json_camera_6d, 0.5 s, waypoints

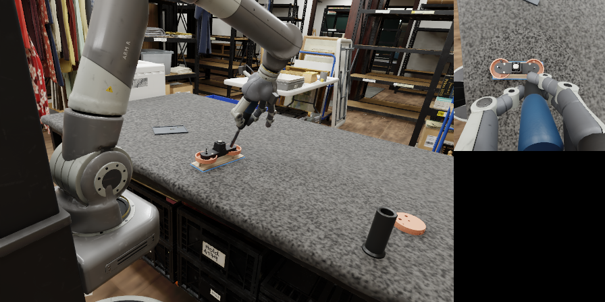R 59 -98 906, -32 68 66, 76 -23 61, 19, tips 0 -18 174, 30 3 177, 0 25 177, -30 95 176. Base. Camera 427, 7 -92 -40
{"arm": {"position": [0.059, -0.098, 0.906], "rotation": [-0.568, -0.697, 0.438, 0.757, -0.233, 0.610], "gripper": 0.019, "thumb": [0.000, -0.018, 0.174], "index": [0.030, 0.003, 0.177], "middle": [0.000, 0.025, 0.177], "ring": [-0.030, 0.095, 0.176]}, "base": [0.000, 0.000, 0.000]}

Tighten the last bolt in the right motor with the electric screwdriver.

{"arm": {"position": [0.060, -0.104, 0.901], "rotation": [-0.560, -0.708, 0.431, 0.760, -0.232, 0.607], "gripper": 0.004, "thumb": [0.000, 0.002, 0.165], "index": [0.030, 0.002, 0.176], "middle": [0.000, -0.004, 0.164], "ring": [-0.030, 0.094, 0.176]}, "base": [0.000, 0.000, 0.000]}
